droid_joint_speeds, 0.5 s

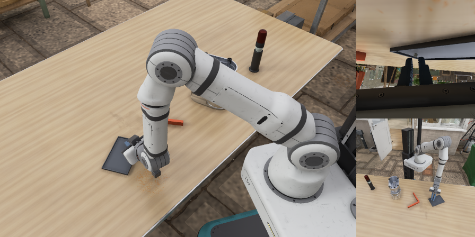R joints 25 54 124 48 -54 167, 480 -343 786, 27 -78 -56, 90 42 -15, 10. Torso joints 505. Base. Camera 508 372 1679, -19 -65 -74, -96 27 1

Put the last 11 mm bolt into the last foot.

[0.00, 0.03, -0.02, -0.01, -0.01, 0.01, 0.91, 0.000, 0.000, 0.000, 0.000]
